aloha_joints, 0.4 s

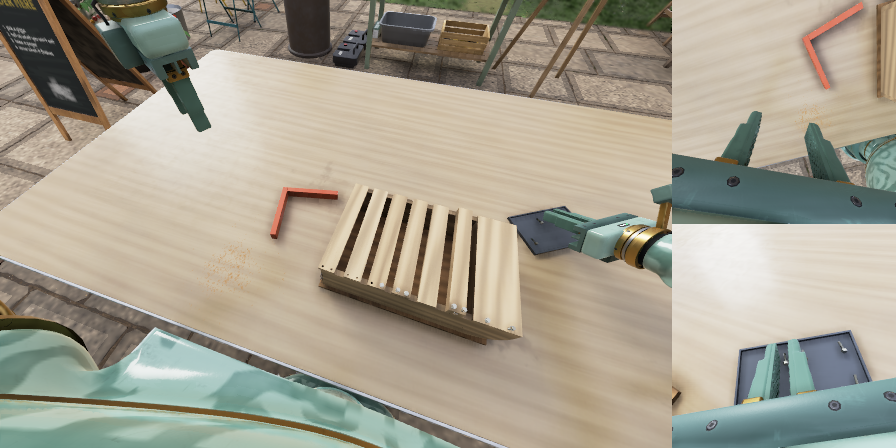R joints 61 70 -66 99 -100 21 -19, 618 -327 38, 70 45 -55, 54 -84 0, 11. L joints 148 66 -115 114 -109 119 -25, 451 330 245, -1 0 -100, -50 -86 1, 49. Torso joints 201. Base. Head 18 57. Camera 196 22 460, 52 17 -84, 31 -95 0
[2.575, 1.146, -2.013, 1.985, -1.904, 2.074, -0.434, 0.44, 1.071, 1.224, -1.158, 1.728, -1.749, 0.372, -0.330, 0.10, 0.201, 0.000, 0.000, 0.000, 0.313, 0.993]

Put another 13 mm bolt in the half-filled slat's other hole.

[2.575, 1.146, -2.013, 1.985, -1.904, 2.074, -0.433, 0.44, 1.040, 1.203, -1.162, 1.701, -1.701, 0.330, -0.387, 0.10, 0.201, 0.000, 0.000, 0.000, 0.313, 0.993]
